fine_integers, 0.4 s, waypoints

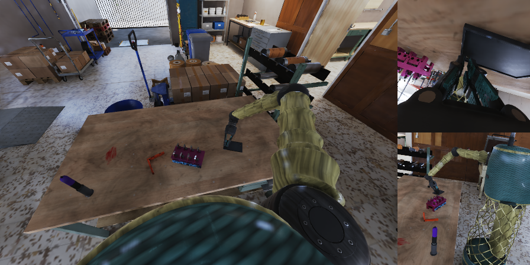R 596 -522 798, -51 58 -64, -70 -71 -9, 10. Base. Head -27 47. Camera 121 -38 1621, 61 -31 -73, -45 -89 0
59622,-52188,79812,-23630,9146,10539,1017,0,0,0,-4715,8191

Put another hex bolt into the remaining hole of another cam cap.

59545,-52213,79625,-23548,9050,10411,1017,0,1,-3,-4708,8187
